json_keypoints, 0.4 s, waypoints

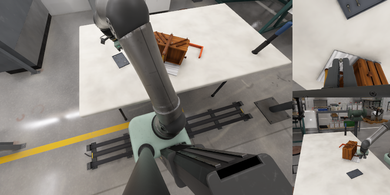R 559 93 139, -5 -45 -89, 99 -12 1, 6. Base. Camera -11 134 625, 39 -11 -91, -28 -96 0
{"arm": {"points": [564.9, 147.1, 245.3, 546.2, 94.4, 138.4, 572.0, 91.1, 138.7]}, "base": [0.0, 0.0, 0.000]}

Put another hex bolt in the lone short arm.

{"arm": {"points": [543.9, 17.2, 299.6, 527.3, 1.1, 181.5, 545.3, -7.5, 181.8]}, "base": [0.0, -0.2, 0.000]}
